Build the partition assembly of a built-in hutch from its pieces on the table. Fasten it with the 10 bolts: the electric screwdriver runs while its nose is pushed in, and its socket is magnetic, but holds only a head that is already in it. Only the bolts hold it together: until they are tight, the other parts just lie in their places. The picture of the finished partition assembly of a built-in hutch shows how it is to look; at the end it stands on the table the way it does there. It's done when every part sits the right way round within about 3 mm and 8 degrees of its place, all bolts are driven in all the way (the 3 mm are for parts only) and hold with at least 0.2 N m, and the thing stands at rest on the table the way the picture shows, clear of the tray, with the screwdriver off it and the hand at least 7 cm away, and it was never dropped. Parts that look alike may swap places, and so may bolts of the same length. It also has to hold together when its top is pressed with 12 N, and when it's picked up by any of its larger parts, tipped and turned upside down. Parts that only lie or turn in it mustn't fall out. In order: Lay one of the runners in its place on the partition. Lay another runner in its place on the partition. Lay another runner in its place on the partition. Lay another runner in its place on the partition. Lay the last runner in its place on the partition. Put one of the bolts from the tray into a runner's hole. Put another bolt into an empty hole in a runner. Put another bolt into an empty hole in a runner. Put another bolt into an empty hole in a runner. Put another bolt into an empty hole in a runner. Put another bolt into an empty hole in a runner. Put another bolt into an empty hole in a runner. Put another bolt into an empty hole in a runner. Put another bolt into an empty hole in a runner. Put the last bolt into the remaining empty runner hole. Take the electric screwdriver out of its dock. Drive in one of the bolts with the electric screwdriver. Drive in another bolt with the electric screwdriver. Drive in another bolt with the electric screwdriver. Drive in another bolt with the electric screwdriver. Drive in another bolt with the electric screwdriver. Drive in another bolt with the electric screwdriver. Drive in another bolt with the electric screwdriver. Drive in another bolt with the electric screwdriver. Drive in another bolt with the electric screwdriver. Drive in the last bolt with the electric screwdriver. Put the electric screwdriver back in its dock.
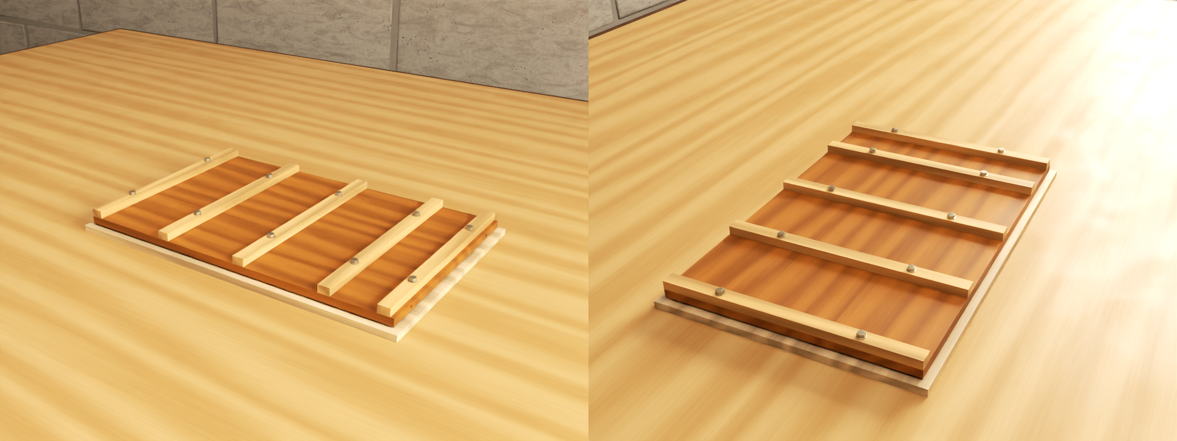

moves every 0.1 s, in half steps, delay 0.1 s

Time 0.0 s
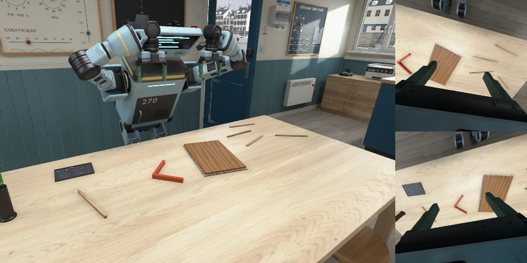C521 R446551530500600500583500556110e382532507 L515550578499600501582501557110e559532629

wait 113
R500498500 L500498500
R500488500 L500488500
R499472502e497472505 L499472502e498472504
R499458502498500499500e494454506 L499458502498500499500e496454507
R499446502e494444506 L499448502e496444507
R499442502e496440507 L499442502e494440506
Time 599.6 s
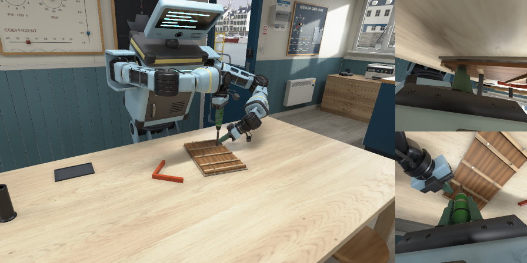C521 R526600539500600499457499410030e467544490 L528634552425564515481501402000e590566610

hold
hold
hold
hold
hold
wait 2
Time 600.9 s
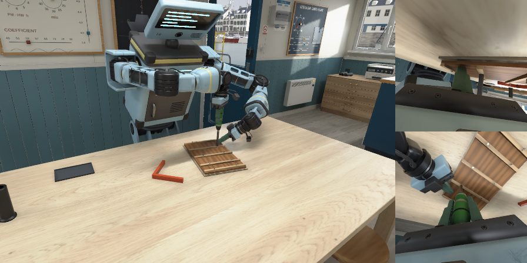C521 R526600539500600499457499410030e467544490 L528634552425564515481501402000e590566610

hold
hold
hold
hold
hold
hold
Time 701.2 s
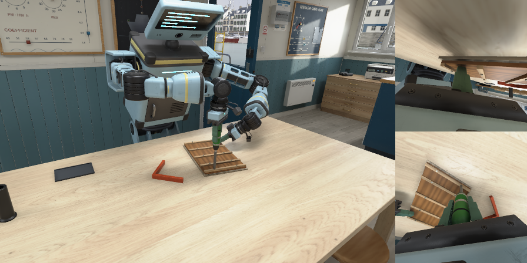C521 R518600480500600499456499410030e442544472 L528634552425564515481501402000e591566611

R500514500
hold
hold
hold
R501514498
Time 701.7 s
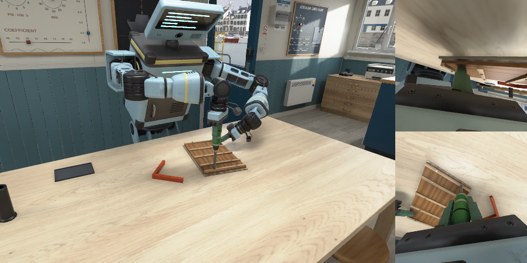C521 R518600480500600499456499410030e442544472 L528634552425564515481501402000e591566611

hold
hold
R502514501
hold
hold
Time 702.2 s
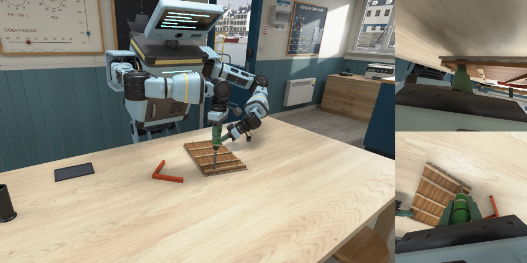C521 R519600480499600499456499410030e442544472 L528634552425564515481501402000e591566611

hold
hold
hold
hold
R500514500
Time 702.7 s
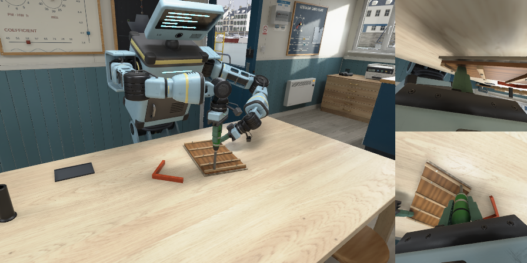C521 R519600480499600499456499410030e442544472 L528634552425564515481501402000e591566611

hold
hold
R501514498
hold
hold
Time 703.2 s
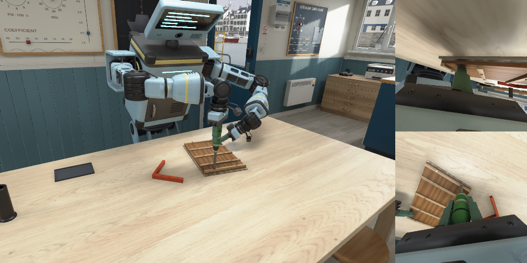C521 R518600480499600499457499410030e442544472 L528634552425564515481501402000e591566611

hold
hold
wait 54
R500512500
R500510500
R500502500
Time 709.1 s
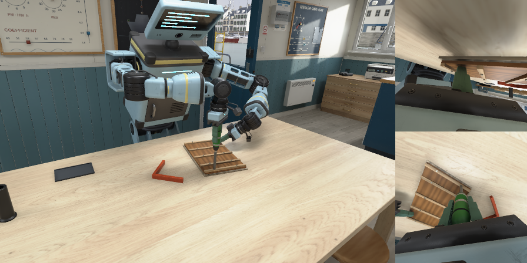C521 R518600480499600499456499410030e442544472 L528634552425564515481501402000e591566611

R502484501
R502470501
R496452498
R486446492
R464452483
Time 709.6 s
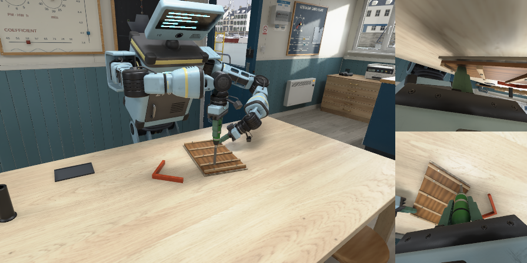C521 R518594480500600499456499410030e442541472 L528634552424564515481501402000e591566611

R442458473
R419468465 L501508503
R405476458 L501502503
R400482453 L503486504500500496500
R400484453e400490487 L506468510500500496532
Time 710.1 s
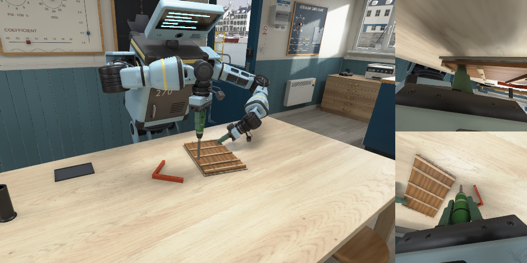C521 R498583470500600499456499410030e424537466 L529634552425564515481501402000e591566611

R398484457 L513452527498500495500e511462535
R397484458 L522448548498500495500
R399484459 L531456569498500492500
R400490462 L535468583499500490500
R401486460 L540472585498500487500
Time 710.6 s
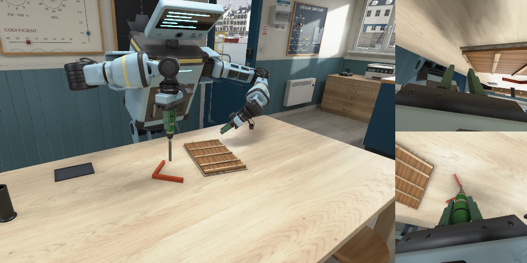C521 R470579458500600500456500410030e397535465 L534622565429570514481501402032e593557624

R399486459 L540476585498500487500
R397486460 L540478585499502488500
R397488460 L540476585499502488500
R399490459 L540474585498500487500
R402490459 L537476583499500488500
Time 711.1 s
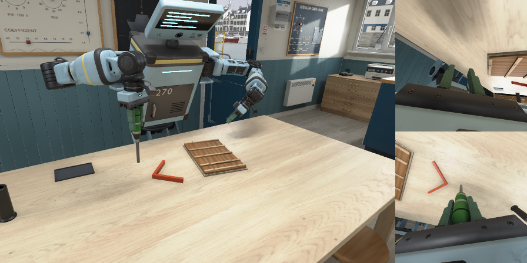C521 R442576447500600500456500410030e373537471 L545614588438578512482501402032e587547652

R400490458 L533480574500502491500
R399490455 L528486558499502493500
R400490453 L517492536
R400492453 L506498519501500498500
R401494451 Le493506508
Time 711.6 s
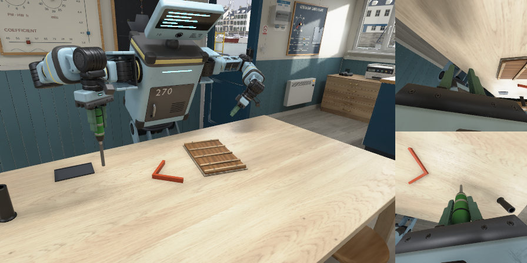C521 R414573435500600500456500410030e357538480 L552610604444582511481501402032e576540670

R402494454e471496525 L502500501
R401492456 Le500504500
R402490454e482490517
R400502458 Le499508502
R401492456e492492507
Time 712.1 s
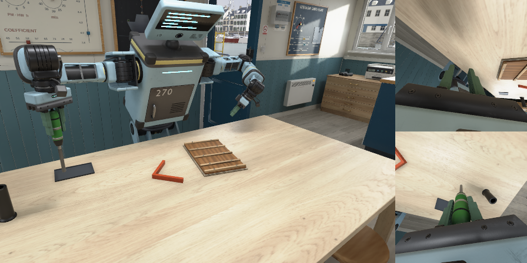C521 R387571422500600500456500410030e350539486 L552610604444582511482501402032e576540671

R399504459499500502500
R400494458
R404500459
R410494461
R424498468
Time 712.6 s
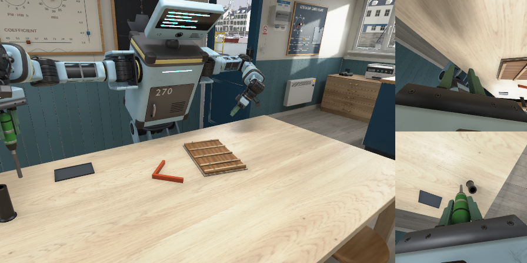C521 R359571411500600500456500410030e351537485 L552610604444582512482501402032e576540671

R444504477
R470506484
R490506490
hold
R501502498
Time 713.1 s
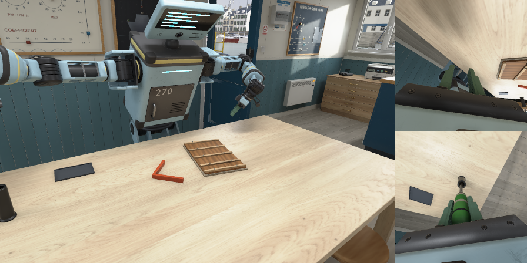C521 R349572407500600500456500410030e356536481 L552610604444582512482501402032e576540671

hold
hold
R502498501
hold
hold
hold
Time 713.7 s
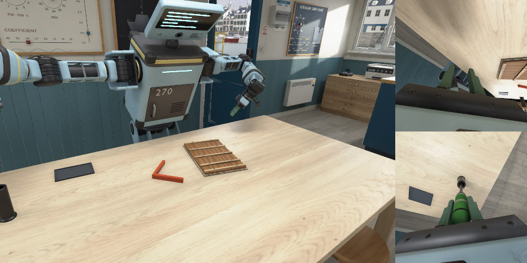C521 R349573407500600500457499410030e356536481 L552610604444582512482501402032e576540671

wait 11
R500500500
R500504500
R501516498
R501528498
R501540498
R500550500
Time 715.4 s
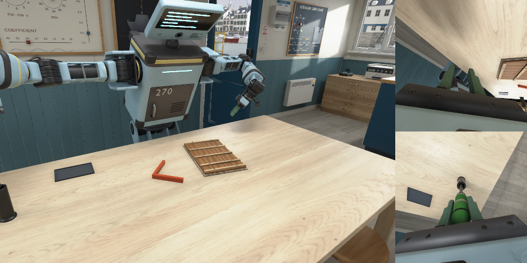C521 R349578406500600500457499410030e356537481 L552610604444582512482501402032e576540671

R499556502
R499560502
R500558500
R500554500
R500546500
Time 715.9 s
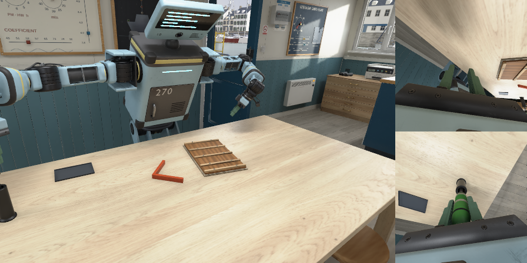C521 R349594406500600500457499410030e354542483 L552610604444582512482501402032e576540671

R499536502
R499524502
R499514502
R500510500
R500508500
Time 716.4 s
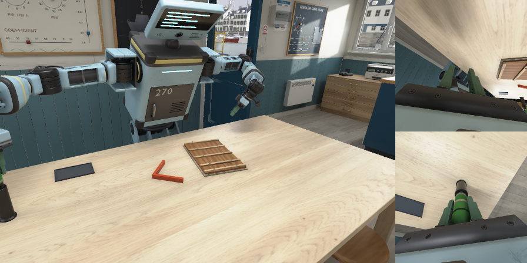C521 R349602406500600500457499410030e353544483 L552610604444582512482501402032e576540671

R500506500
R502504501
R502502501
hold
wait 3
R502502501501500498534
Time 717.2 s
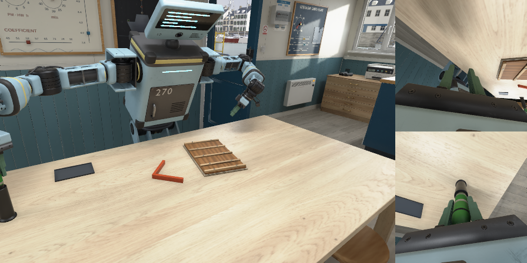C521 R348603406499600499456499410030e353545483 L552610604444582512482501402032e576540671

hold
hold
hold
hold
hold
R500498500
